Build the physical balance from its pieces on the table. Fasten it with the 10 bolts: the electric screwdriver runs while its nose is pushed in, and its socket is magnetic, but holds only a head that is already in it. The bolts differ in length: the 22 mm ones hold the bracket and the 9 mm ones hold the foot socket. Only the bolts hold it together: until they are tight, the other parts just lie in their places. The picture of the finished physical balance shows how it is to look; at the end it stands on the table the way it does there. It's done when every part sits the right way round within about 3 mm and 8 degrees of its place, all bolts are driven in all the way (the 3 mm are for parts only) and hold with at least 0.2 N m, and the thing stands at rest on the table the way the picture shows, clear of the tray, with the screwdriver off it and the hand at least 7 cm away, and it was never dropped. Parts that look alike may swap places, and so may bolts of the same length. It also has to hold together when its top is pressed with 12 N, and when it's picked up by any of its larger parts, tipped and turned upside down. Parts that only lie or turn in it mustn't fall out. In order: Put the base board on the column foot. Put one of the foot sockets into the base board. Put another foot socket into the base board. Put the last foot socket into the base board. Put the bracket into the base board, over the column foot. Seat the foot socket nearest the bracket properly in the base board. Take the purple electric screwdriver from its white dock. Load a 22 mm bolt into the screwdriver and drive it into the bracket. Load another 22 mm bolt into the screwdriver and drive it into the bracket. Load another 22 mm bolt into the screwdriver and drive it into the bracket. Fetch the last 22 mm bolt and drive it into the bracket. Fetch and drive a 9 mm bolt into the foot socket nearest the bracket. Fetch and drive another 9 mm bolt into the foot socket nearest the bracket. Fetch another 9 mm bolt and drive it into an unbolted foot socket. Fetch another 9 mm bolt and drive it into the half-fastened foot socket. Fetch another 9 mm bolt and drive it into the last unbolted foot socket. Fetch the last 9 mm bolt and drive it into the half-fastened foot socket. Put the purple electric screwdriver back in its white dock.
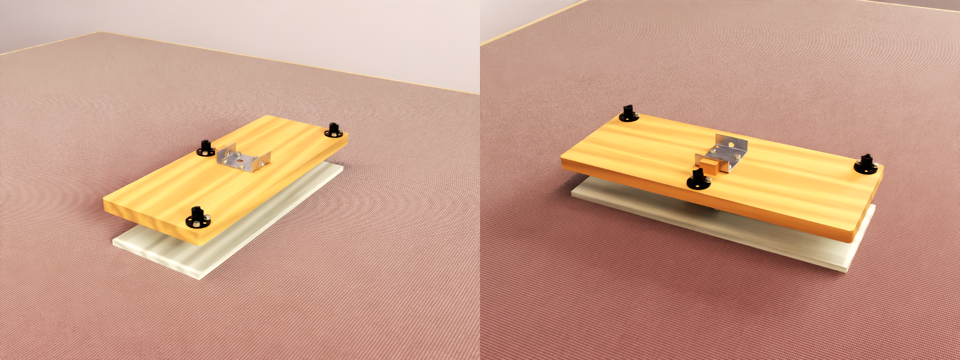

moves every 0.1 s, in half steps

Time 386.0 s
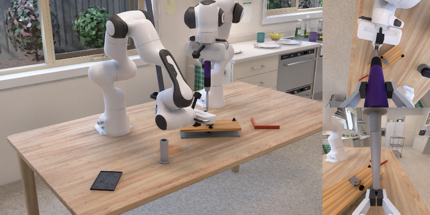C518 R552651675576509565565499424002e464547687 L551599675500600499422500563030e586543791

L505498504
L507498505
L499500502
L494500499
L497500497
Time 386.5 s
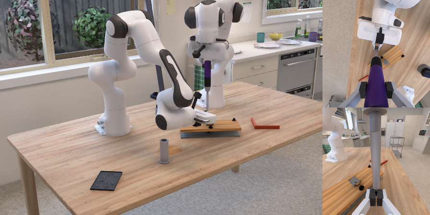C518 R552651675576509565565499424002e464547687 L551599675500600499422501563030e586543792

L505500493
L506500501
L501500507
L495500506
L495502498
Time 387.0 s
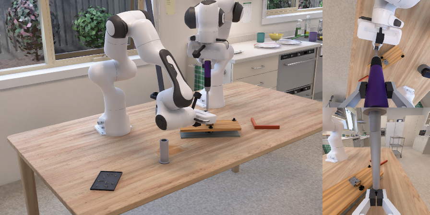C518 R552651675576509565565499424002e464547687 L551599675500600498422501563030e586542792

L502502496
L509502500
hold
L499500502
hold
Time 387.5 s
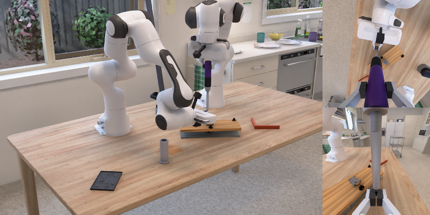C518 R552651675576509565565499424002e464547687 L551599675499600499422500563030e586543792

hold
hold
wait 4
L502498501
L505498504
L507500505
